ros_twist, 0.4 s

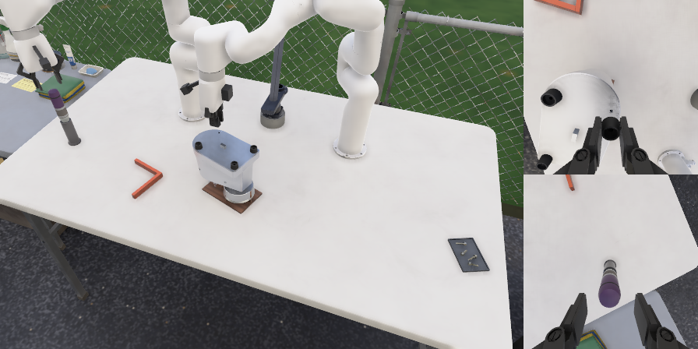R 389 -677 277, 8 14 -99, 87 -50 0, 58. L 353 -71 253, 0 0 -100, -100 0 0, 22. Camera 1255 409 1010, -66 -24 -71, -34 94 0

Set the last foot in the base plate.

right_twist: {linear: {x: -0.009, y: -0.006, z: -0.008}, angular: {x: 0.01, y: -0.01, z: 0.00}}
right_gripper: {position: 0.058}
left_twist: {linear: {x: 0.000, y: 0.000, z: 0.000}, angular: {x: 0.00, y: 0.00, z: 0.00}}
left_gripper: {position: 0.000}
